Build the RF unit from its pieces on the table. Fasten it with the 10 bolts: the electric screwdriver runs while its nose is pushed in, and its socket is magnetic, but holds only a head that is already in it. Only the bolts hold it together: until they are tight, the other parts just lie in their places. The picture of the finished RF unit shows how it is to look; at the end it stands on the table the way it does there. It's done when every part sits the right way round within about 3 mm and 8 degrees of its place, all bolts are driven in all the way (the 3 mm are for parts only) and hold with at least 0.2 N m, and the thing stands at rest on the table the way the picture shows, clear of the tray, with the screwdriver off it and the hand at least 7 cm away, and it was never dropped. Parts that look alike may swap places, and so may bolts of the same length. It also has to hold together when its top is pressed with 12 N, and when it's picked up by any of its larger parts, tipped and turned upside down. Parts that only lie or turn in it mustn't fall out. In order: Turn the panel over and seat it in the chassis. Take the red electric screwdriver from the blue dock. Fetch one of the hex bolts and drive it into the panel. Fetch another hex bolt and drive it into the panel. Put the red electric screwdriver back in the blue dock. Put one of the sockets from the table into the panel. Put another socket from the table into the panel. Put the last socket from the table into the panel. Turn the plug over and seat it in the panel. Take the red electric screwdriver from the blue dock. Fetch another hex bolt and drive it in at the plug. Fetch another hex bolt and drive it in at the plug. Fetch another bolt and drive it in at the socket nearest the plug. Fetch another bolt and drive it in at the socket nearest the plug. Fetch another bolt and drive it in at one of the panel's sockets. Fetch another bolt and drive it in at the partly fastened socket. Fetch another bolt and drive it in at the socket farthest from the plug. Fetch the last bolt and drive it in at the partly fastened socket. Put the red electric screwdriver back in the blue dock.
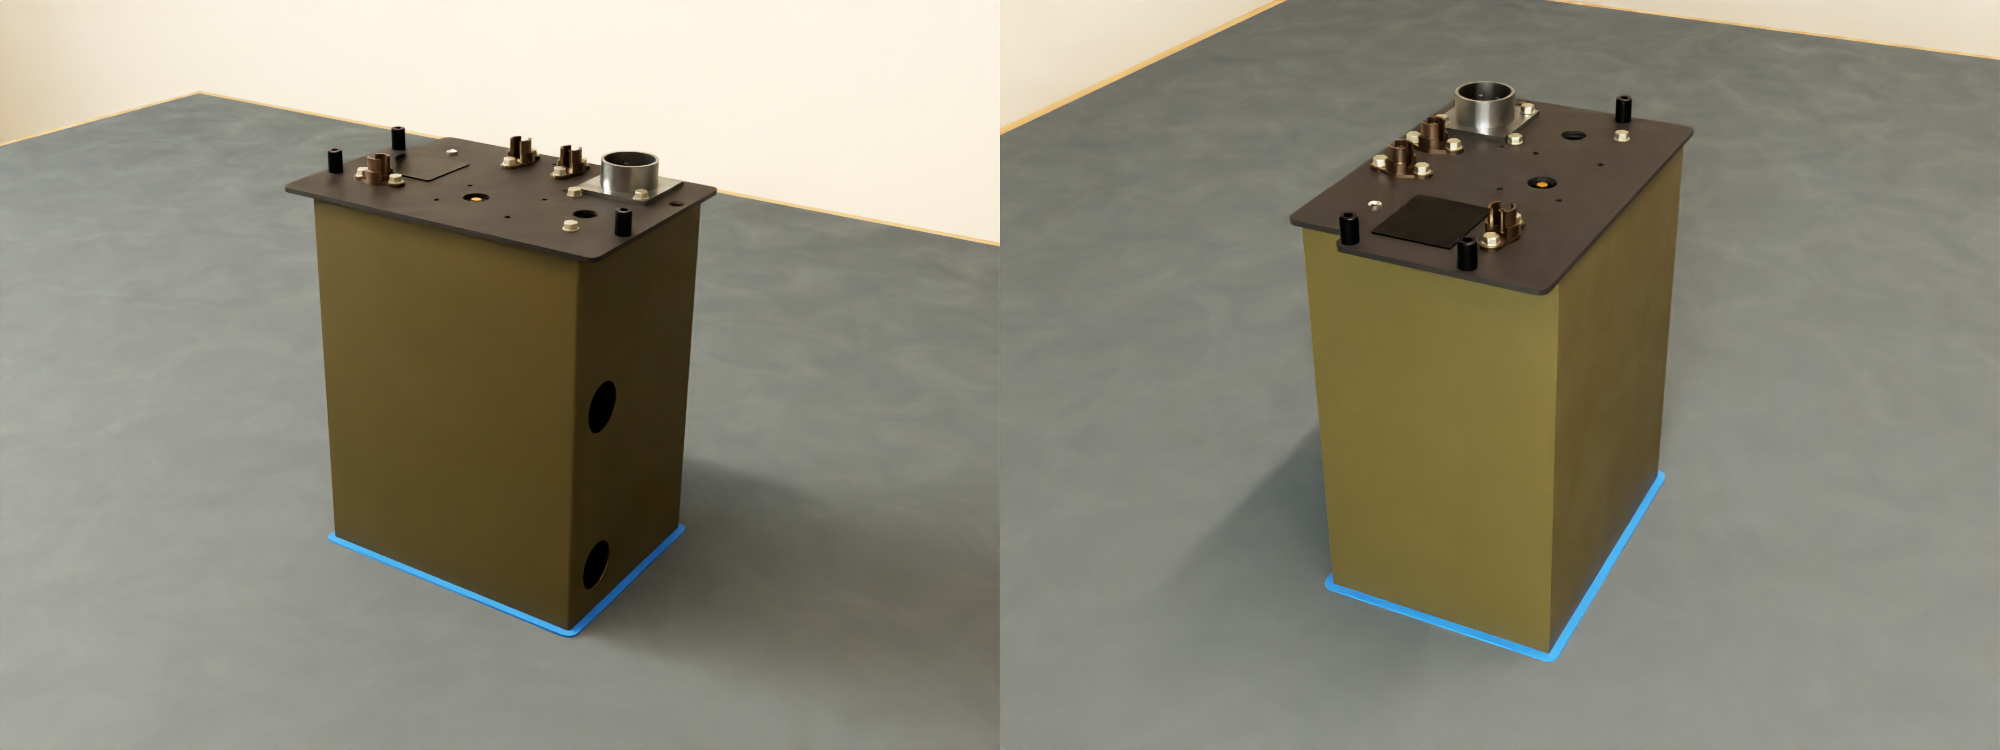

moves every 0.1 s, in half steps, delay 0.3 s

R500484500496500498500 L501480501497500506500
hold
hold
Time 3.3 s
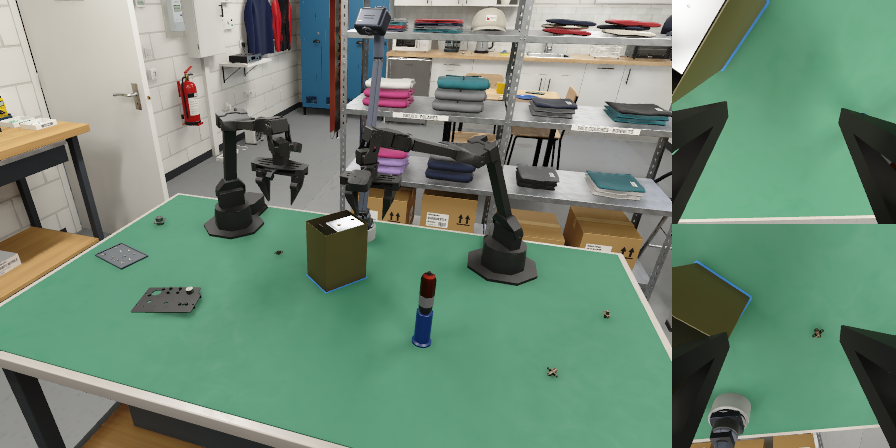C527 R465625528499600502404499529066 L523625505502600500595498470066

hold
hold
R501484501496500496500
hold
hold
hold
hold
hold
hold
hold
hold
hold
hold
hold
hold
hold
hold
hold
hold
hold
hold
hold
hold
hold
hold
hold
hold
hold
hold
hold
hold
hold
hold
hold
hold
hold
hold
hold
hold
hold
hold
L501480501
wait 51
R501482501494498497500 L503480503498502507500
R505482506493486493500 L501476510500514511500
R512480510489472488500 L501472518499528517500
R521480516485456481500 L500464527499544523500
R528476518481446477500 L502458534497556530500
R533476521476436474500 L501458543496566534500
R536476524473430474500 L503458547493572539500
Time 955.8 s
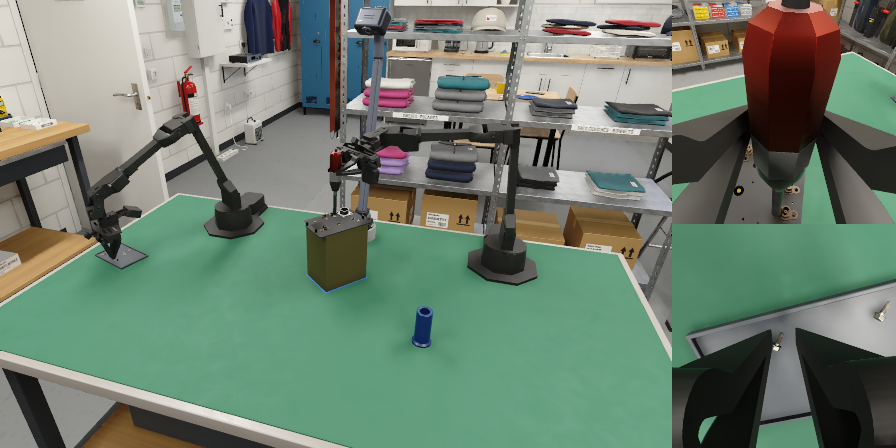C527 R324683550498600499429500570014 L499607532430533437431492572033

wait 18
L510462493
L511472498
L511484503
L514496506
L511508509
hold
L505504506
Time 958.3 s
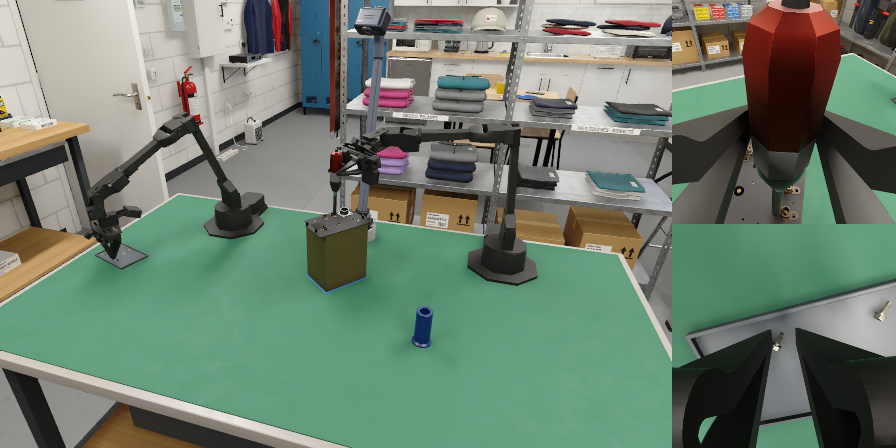C527 R324683550499600499429500570014 L500608532430532436431491572033

L503502506
hold
hold
hold
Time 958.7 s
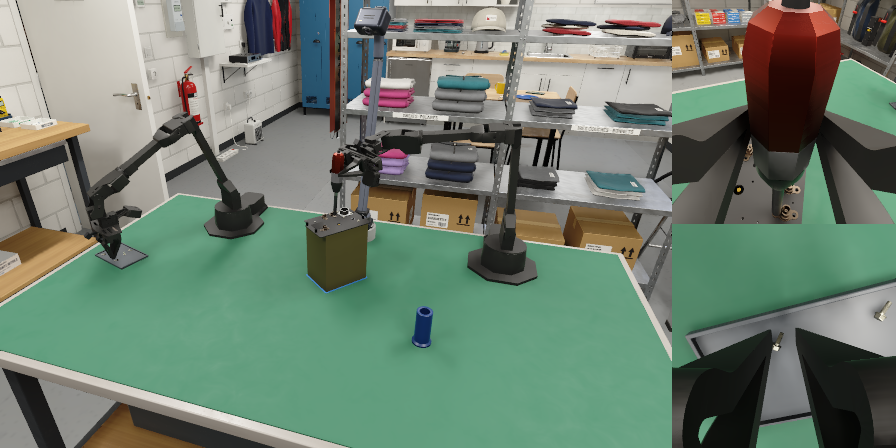C527 R324683550499600499429500570014 L501608533429529436431490572033

hold
hold
hold
hold
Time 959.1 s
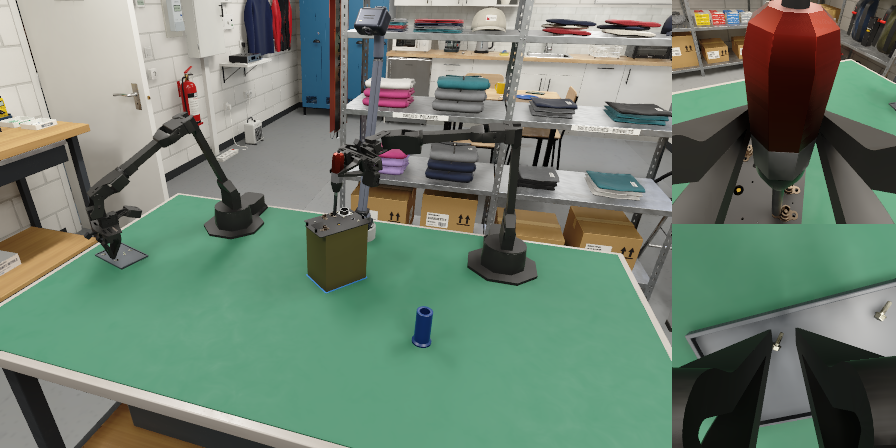C527 R324683550499600499429500570014 L501608533429529436431490572033

L504502504
hold
L501502504
L501504504
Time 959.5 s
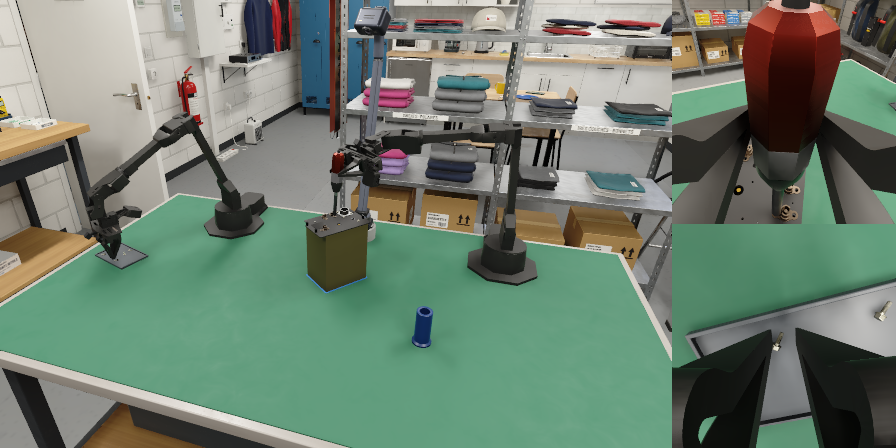C527 R324683550499600499429500570014 L501608533429529436431490572033

hold
L504502504
hold
hold
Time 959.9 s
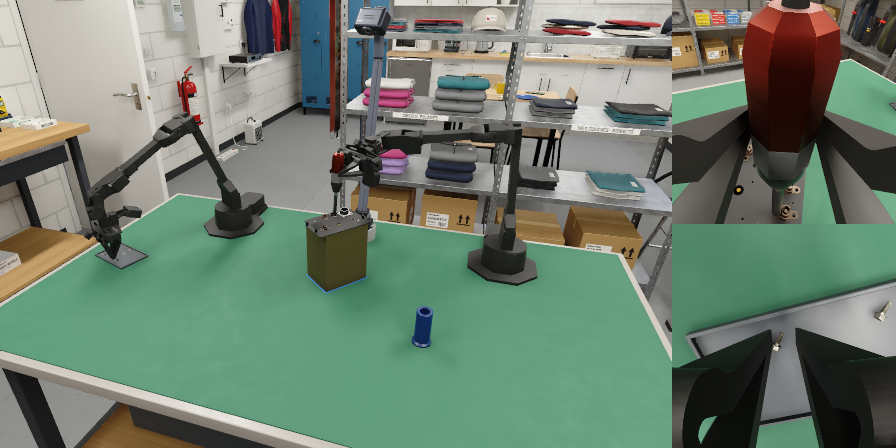C527 R324683550499600499429500570014 L501608533429529436431490572033

hold
hold
hold
hold
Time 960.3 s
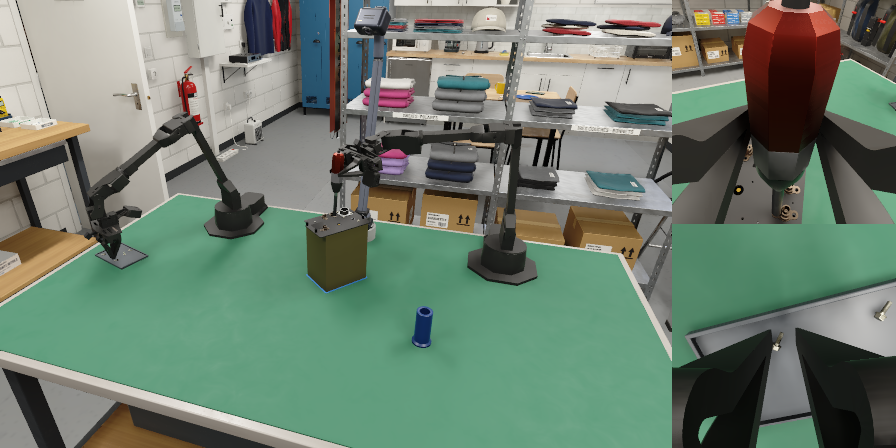C527 R324683550499600499429500570014 L501608533429529436431490572033

hold
hold
L503502506
L500504506
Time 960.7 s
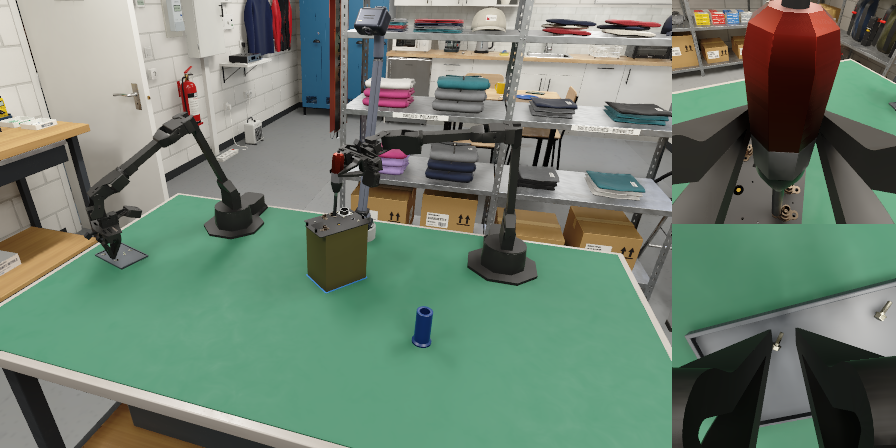C527 R324683550499600499429500570014 L501608533429529436431490572033

L503504506
L503502506
hold
hold
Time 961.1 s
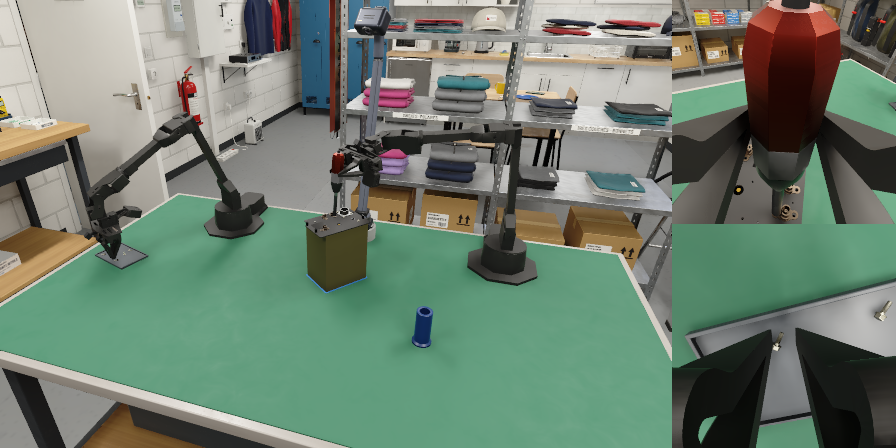C527 R324683550499600499429500570014 L501608533429529436431490572033

hold
hold
hold
hold
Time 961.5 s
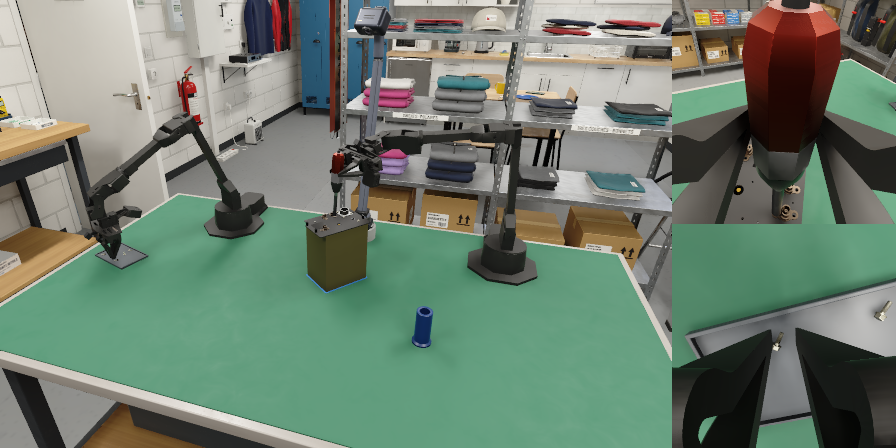C527 R324683550499600499429500570014 L501608533429529436431490572033

hold
hold
L501504504
L500506506
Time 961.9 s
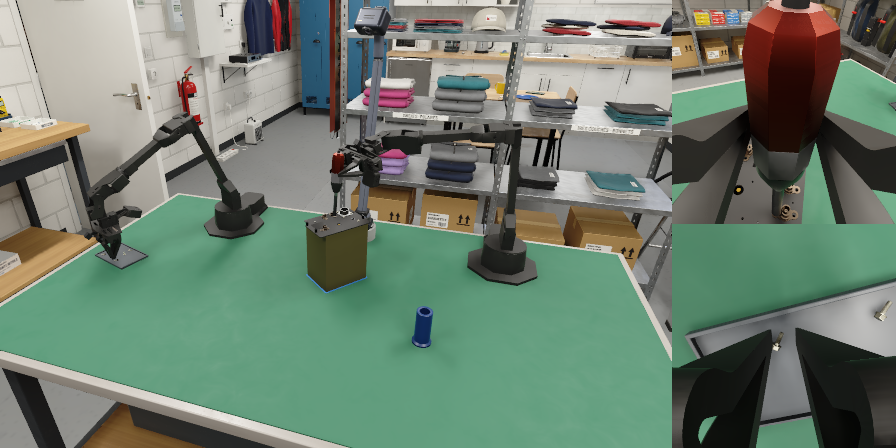C527 R324683550499600499429500570014 L501608533429529436431490572033

hold
hold
L501504507
L503504506
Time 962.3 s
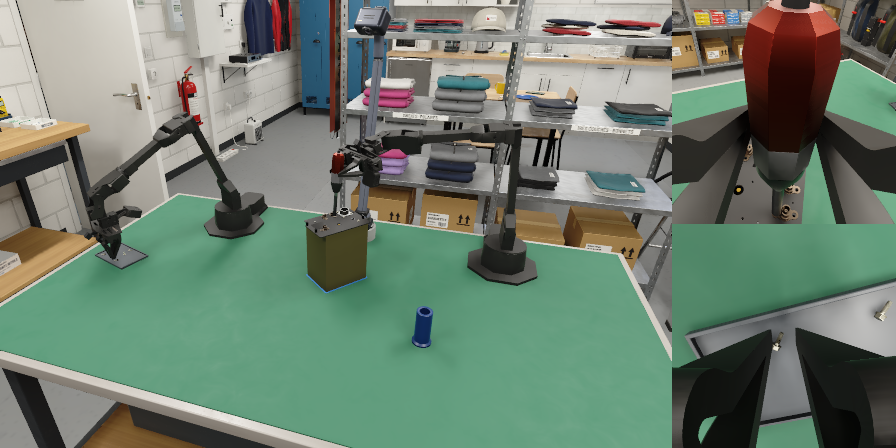C527 R324683550499600499429500570014 L501608533429529436431490572033

hold
L503502506
hold
hold
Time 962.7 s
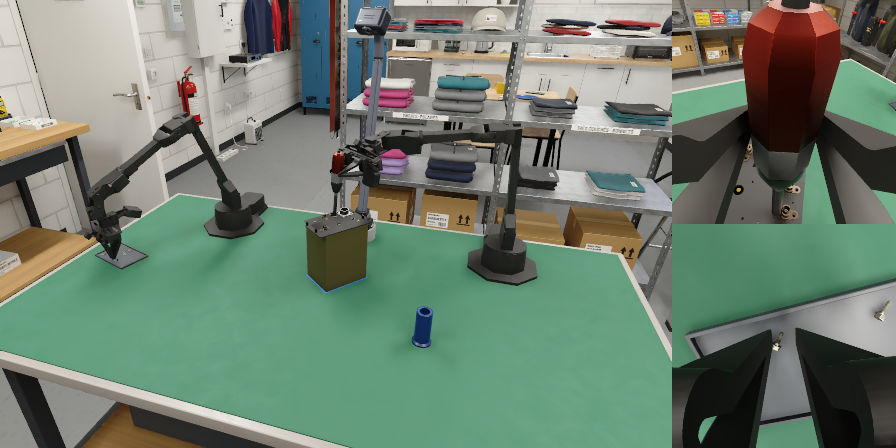C527 R324683550499600499429500570014 L501608533429529436431490572033

hold
L501504507
L500504506
L500506506
